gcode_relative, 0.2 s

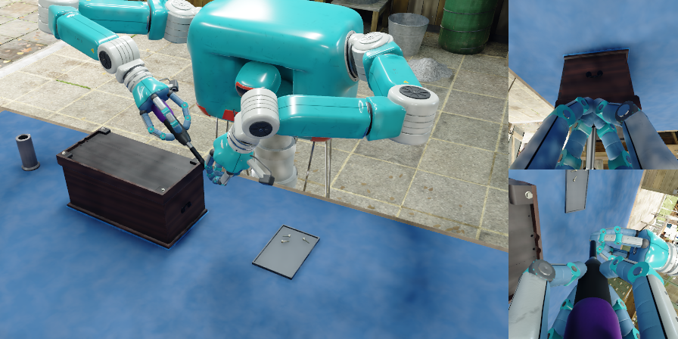R 455 -31 257, 22 80 -56, 61 34 72, 22, tips 0 -18 122, 18 0 122, 0 18 122, -18 0 122. L 484 77 190, -11 -50 -86, 82 45 -36, 0, tips 0 6 124, 6 0 125, 0 -4 125, -5 0 125. Base. Camera 1286 546 837, -75 -36 -56, -43 90 0

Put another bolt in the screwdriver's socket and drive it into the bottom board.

T1 G91 G1 X0.2 Y1.7 Z0.3 A-0.4 B-1.4 C1.0 S7.5
T2 G91 G1 X0.0 Y0.0 Z0.0 A0.0 B0.0 C0.0 S0.6
